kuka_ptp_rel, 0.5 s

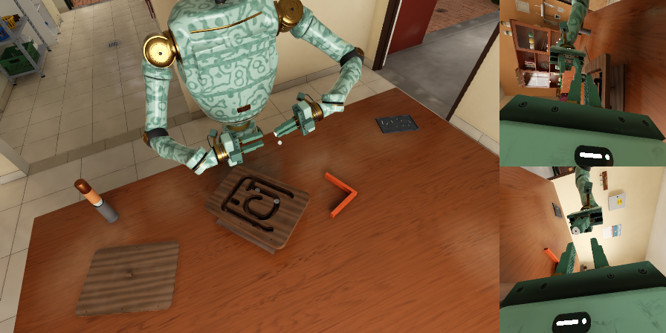R joints 21 26 -24 106 132 -73 38, 415 -37 215, 0 100 0, 0 0 100, 30. L joints 42 48 -55 112 134 -48 32, 404 43 206, -1 -97 -23, 1 23 -97, 8. Torso joints 317. Base. Camera 1044 -242 840, -64 16 -75, 36 92 -11

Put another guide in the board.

L: PTP_REL {A1 -4.84, A2 -7.60, A3 5.06, A4 -6.34, A5 8.64, A6 -2.57, A7 -9.50}
L: GRIP(5.7)
